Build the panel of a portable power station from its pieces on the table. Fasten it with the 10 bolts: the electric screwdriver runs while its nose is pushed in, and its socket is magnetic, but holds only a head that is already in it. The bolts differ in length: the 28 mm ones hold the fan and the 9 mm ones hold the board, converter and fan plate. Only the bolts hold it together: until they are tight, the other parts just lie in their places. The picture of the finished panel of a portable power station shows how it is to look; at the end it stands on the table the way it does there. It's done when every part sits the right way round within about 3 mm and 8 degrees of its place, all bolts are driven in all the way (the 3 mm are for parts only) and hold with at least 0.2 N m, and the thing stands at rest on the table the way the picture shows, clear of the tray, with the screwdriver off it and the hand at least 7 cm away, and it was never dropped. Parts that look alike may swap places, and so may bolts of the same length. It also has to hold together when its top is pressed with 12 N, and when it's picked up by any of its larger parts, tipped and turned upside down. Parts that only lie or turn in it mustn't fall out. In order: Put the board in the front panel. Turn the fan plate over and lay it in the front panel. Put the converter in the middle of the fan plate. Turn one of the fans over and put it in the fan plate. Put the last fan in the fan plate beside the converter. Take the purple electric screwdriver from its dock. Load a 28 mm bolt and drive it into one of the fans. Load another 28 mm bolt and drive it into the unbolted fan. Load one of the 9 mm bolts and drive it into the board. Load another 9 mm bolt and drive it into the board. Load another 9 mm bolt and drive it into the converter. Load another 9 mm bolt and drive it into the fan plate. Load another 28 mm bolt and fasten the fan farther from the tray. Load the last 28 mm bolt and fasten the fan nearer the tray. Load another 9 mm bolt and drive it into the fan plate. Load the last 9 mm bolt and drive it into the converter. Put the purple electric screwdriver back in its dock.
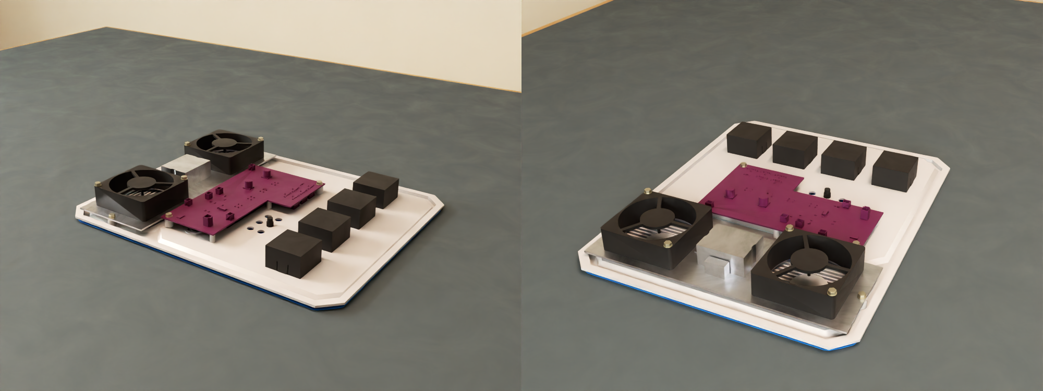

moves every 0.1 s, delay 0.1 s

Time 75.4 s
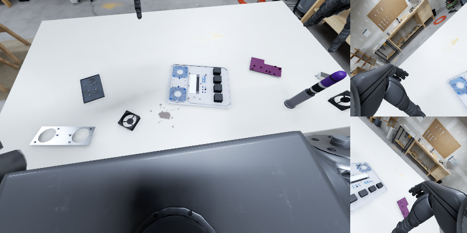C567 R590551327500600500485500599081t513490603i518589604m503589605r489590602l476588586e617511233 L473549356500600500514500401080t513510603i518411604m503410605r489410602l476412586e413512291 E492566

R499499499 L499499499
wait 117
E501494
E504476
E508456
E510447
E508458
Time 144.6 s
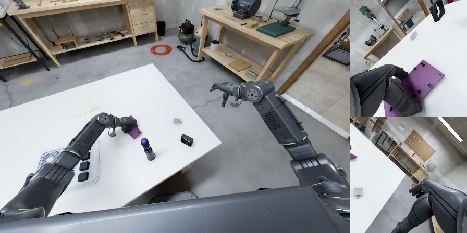C555 R551612360486597522450474583081t513490603i518589604m503590605r489590602l476588586e603600269 L430670348502600502423503437053t513496604i520425606m505434605r492465548l482466544e405606263 E494554

hold
L499501500500503500500
hold
hold
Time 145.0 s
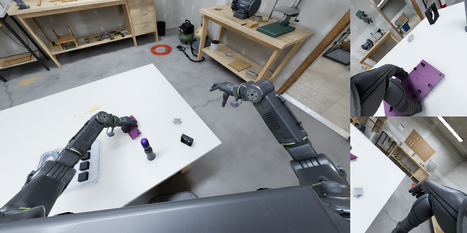C555 R552612360486597522450474583081t513490603i518589604m503590605r489590602l476588586e603600269 L430670348503600502419503442053t513496604i520425606m505434605r492465548l482466544e406606265 E494554

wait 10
Lt498494500i500503500m500501500
Lt500498500i500501500
Lt500501500i500499500m500499500
Lt500502500i500498500m500499500
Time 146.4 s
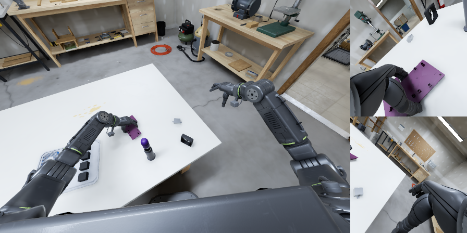C555 R551612360486597522450474583081t513490603i518589604m503590605r489590602l476588586e603600270 L430670348503600502418503442054t513496604i520425605m505433605r492465548l482466544e406606265 E494554

Lt500502500i500498500m500498500
Lt499503500i500498500m500497500
Lt499505500i500497500m500496500
hold
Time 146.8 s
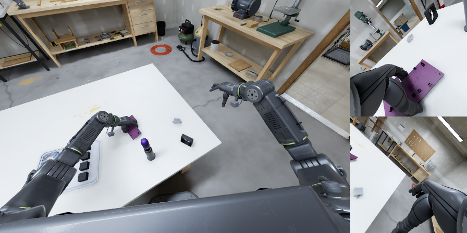C555 R551612359486597522450474583081t513490603i518589604m503590605r489590602l476588586e603600269 L430670348503600502418503443058t514497604i520422605m505430605r492465548l482466544e406606265 E494554

Lt499505500
Lt499504500i500501501
Lt499507499i500498500m500495500r500500501l500500501
Lt499507499i500499500m500489500r500501504l500501503
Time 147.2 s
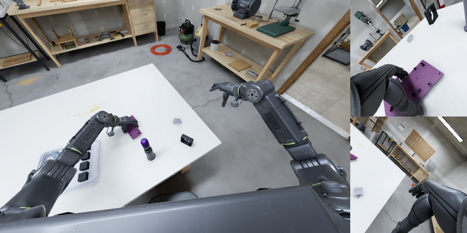C555 R552612359486597522450474583081t513490603i518589604m503590605r489590602l476588586e603600269 L430670348503600502418503443064t513501605i520420606m505428605r492465548l482466544e406606265 E494554

Lt500508499i500497500m500489500r500501503
Lt500507499i500497500m500492500
L500499499t500502500i500497500r500500502l500500501
Lt500497501i500500499m500499500l500500501
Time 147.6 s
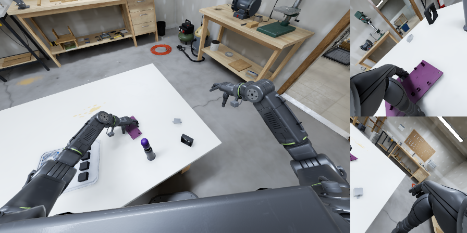C555 R552612359486597522450474583081t513490603i518589604m503590605r489590602l476588586e604600269 L430671348503600502418503443080t512510603i520416606m505416605r492466551l482467547e406606265 E494554

L500497499
L500492499t500496501r500500502l500500501
L500485499i500499500l500500501
L500474499r500501502l501501502
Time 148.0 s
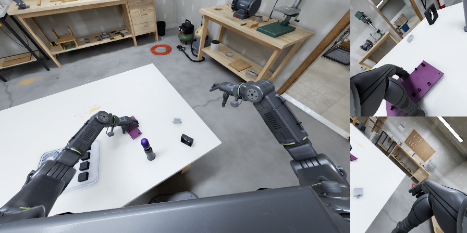C555 R552612359486597522450474583081t513490603i518589604m503590605r489590602l476588586e604600269 L430670348503600502418503442077t512506605i520417605m505416605r492466553l482467548e406606265 E494554

L500465499
L499456499
L499452498r500500501l500500501
L499454499
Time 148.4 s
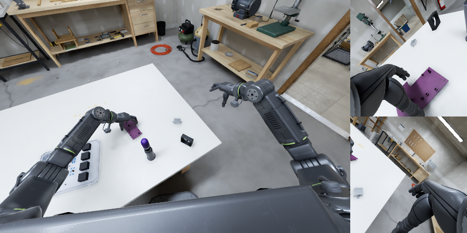C555 R552612359486597522450474583081t513490603i518589604m503590605r489590602l476588586e604600269 L430659348503600502418503442076t512505605i520416605m505416605r492466555l482468550e402603263 E494554

L500460499
L500468499
L500476499
L500485499
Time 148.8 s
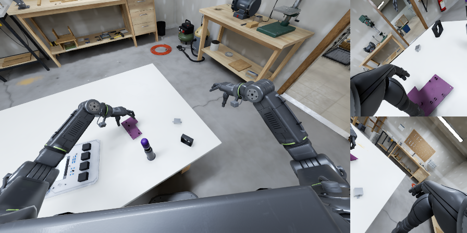C555 R552612359486597522450474583081t513490603i518589604m503590605r489590602l476588586e604600269 L430647348503600502418503442076t512505605i520416605m505416605r492466556l482468550e397600262 E494554

hold
L500496499
hold
hold
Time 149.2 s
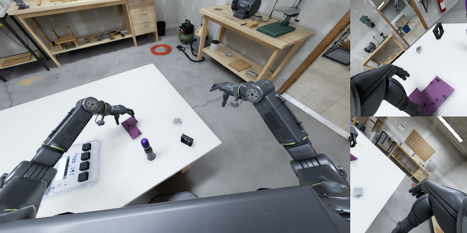C555 R552612359486597522450474583081t513490603i518589604m503590605r489590602l476588586e604600269 L430644348503600502418503442076t512505605i520416605m505416605r492466556l482468550e397599263 E494554

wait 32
B500500502
B501502511
B503504525
B505506542
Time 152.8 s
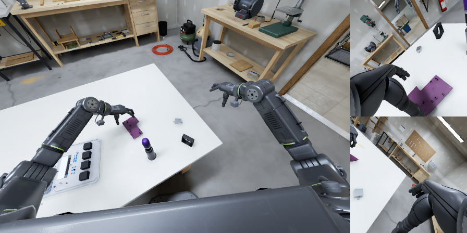C555 R550612360486597522449474582081t513490603i518589604m503590605r489590602l476588586e603600269 L429644347503600502419503442076t512505605i520416605m505416605r492466556l482468550e396599263 E494554

B507508556
B508510566
B509511571
B508511574
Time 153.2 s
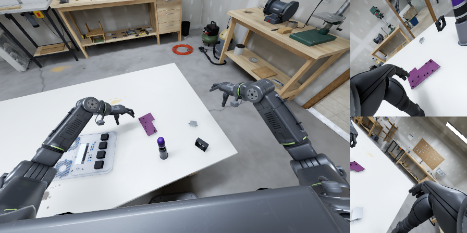C555 R549618356486597521448474582081t513490603i518589604m503590605r489590602l476588586e604605264 L428650343503600502419503441076t512505605i520416605m505416605r492466556l482468550e397604259 E494554

B508511572
B507510565
B507508554
B505506540
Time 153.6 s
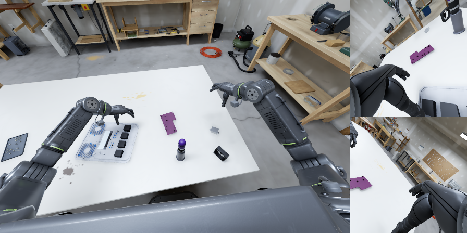C554 R548612364486597521449475582081t513490603i518589604m503590605r489590602l476588586e603600272 L427644352503600502419504442076t512505605i520416605m505416605r492466556l482468550e395599268 E494554

B503503524
hold
hold
hold
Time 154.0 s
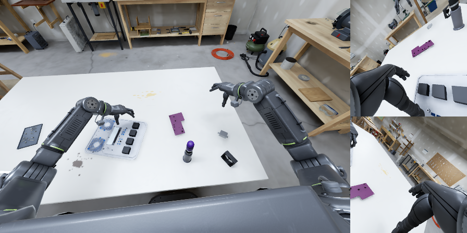C555 R555613357487597522451475583081t513490603i518589604m503590605r489590602l476588586e606601266 L433646347503600502418504443076t512505605i520416605m505416605r492466556l482468550e399600262 E494554

hold
hold
hold
hold
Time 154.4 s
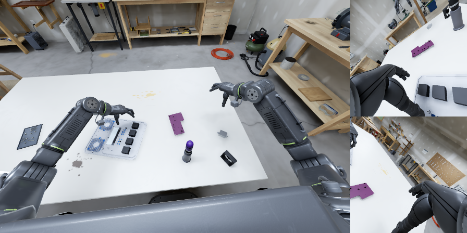C555 R554614357487597522451474583081t513490603i518589604m503590605r489590602l476588586e605601267 L432646347503600502418503443076t512505605i520416605m505416605r492466556l482468550e398600262 E494554

hold
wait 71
Ri501500500r500489501l500497502
Ri502500500m501500500r500467495l501480506
Rm502500500r501448474l505453495
